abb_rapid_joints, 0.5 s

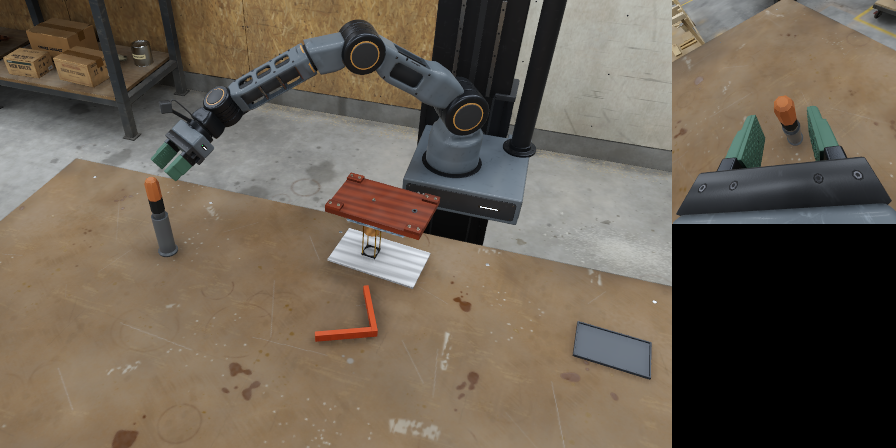R joints 60 50 67 78 27 -92, 489 -585 231, 76 -44 -48, -50 -87 0, 52. Torso joints 460. Base. Camera 1387 123 979, -72 -24 -65, -32 95 0
MoveAbsJ [60.3,49.7,66.7,77.7,27.0,-92.0], vmax, fine, tool0;
g_MoveTo 52.2;
Set_torso [459.6];
Set_base [0.0,0.0,0.0];

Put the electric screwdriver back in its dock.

Stop;
